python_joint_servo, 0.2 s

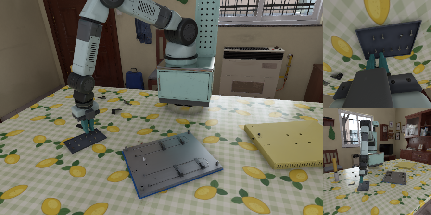R joints 39 58 -1 101 -24 21 -76, 354 -364 792, -8 -13 -99, 87 -50 0, 14. Camera 1001 154 1282, -85 -25 -46, -26 96 -4
arm.servo_j([0.681, 1.011, -0.010, 1.771, -0.427, 0.362, -1.330])
arm.gripper.move(0.014)

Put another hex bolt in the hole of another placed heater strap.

arm.servo_j([0.676, 1.023, -0.016, 1.771, -0.426, 0.351, -1.320])
arm.gripper.move(0.011)
